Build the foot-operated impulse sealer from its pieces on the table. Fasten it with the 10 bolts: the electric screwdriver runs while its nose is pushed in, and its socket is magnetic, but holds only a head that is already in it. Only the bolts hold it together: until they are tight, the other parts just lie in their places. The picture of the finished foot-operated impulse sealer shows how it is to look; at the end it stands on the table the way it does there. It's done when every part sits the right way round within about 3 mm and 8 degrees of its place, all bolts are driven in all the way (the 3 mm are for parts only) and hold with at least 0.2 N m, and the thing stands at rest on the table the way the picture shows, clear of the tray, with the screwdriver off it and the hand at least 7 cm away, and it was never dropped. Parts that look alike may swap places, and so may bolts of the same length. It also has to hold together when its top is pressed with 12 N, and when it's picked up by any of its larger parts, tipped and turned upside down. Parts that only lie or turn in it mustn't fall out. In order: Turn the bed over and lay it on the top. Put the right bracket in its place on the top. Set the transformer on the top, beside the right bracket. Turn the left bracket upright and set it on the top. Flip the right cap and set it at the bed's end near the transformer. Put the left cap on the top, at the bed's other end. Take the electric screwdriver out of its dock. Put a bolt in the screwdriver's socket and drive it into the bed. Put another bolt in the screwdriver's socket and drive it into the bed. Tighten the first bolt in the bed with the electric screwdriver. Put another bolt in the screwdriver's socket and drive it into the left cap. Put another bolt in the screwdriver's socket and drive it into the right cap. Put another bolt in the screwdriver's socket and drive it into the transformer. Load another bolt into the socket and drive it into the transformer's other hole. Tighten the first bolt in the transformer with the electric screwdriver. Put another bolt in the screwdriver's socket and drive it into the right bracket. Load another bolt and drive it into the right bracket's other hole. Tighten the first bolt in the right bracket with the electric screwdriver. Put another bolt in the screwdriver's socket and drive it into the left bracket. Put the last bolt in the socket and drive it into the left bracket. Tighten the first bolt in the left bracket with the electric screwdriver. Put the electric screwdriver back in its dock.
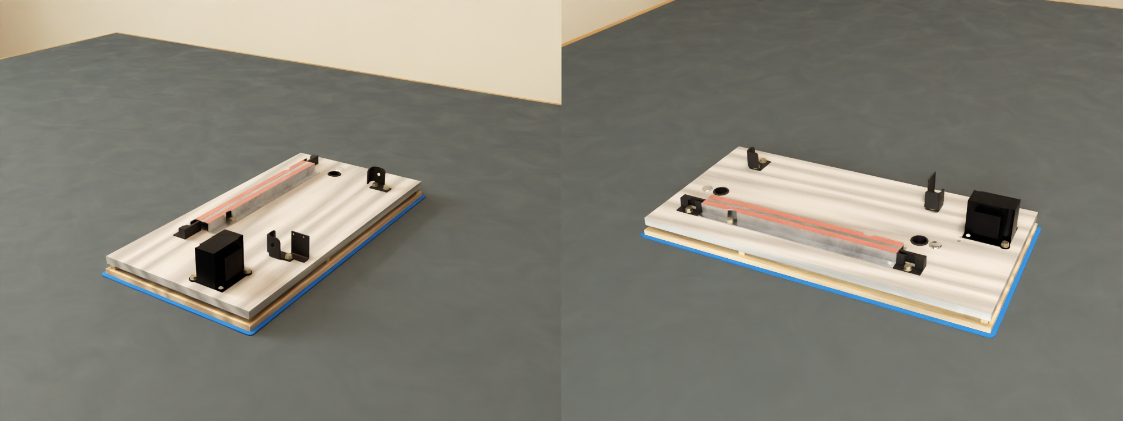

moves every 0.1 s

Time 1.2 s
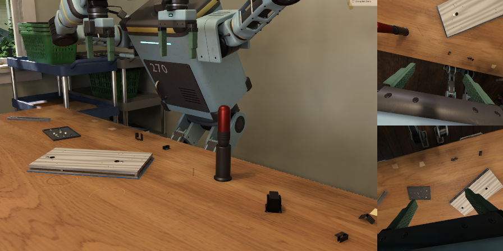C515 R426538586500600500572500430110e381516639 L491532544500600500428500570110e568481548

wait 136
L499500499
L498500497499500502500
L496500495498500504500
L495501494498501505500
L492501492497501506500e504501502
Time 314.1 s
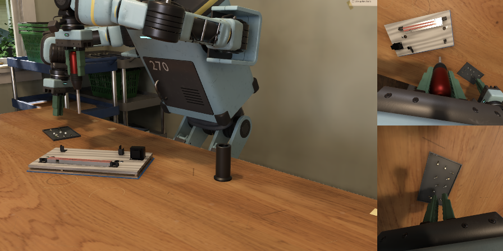C515 R381589601489599492455488411011e361528678 L415545548500600500417500556033e483507514

R500503503498528496500
R500504504499528495496
R499504503499528496500
R499504503499529496500e500500503
R500503504499528496500
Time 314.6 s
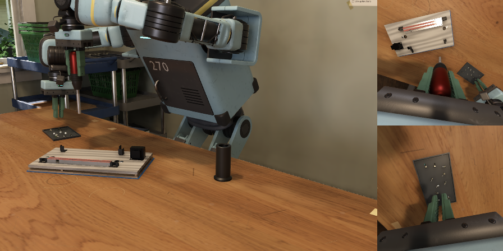C515 R381591603494600494415491447009e361530680 L415546548500600500417500556033e483507514

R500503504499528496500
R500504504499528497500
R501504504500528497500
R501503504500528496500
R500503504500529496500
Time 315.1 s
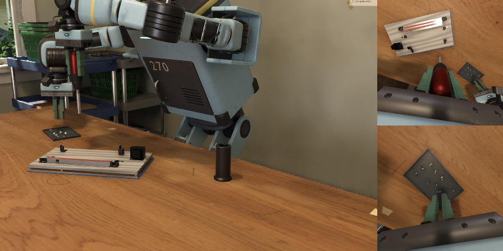C515 R381593605498600495400498498009e362531682 L415545548500600500417500556033e483507514

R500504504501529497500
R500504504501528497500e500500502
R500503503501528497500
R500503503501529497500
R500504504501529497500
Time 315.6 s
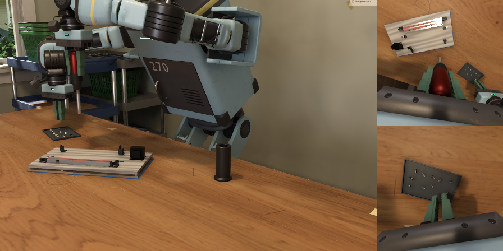C515 R381595607502600497414503550009e362532683 L415545548500600500417500556033e483507514

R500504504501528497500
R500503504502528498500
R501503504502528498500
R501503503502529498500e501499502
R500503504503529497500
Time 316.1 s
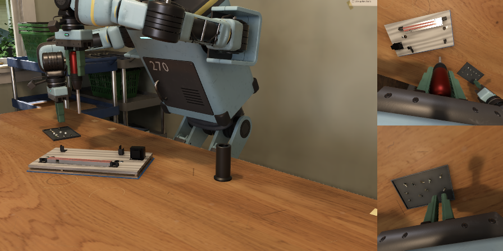C515 R381597609505600499452504588009e363533685 L415545548500600500417500556033e483507514

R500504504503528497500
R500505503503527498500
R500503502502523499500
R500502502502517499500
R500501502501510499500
